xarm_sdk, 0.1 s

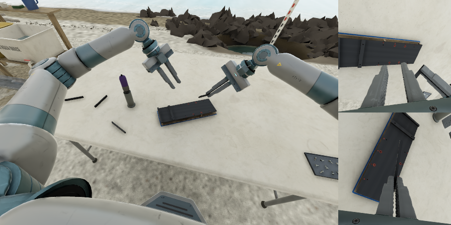R 655 -60 881, -1 57 -82, 65 63 42, 5. L 628 114 932, 1 -56 -83, 77 -53 36, 29. Base. Head 14 50. Camera 131 19 1322, 62 16 -77, 24 -97 0
right.set_servo_cartesian([654.5, -59.7, 880.9, 152.7, -22.3, 145.0])
right.set_gripper_position(34)
left.set_servo_cartesian([627.5, 113.6, 932.3, 156.2, 25.3, 44.6])
left.set_gripper_position(189)
base.move(0.0, 0.0, 0.0)
head.move(14.1, 50.0)

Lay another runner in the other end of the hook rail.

right.set_servo_cartesian([667.1, -19.3, 885.2, 142.8, -14.1, 163.2])
right.set_gripper_position(1)
left.set_servo_cartesian([635.3, 112.0, 941.9, 145.9, 18.3, 25.2])
head.move(13.9, 50.1)
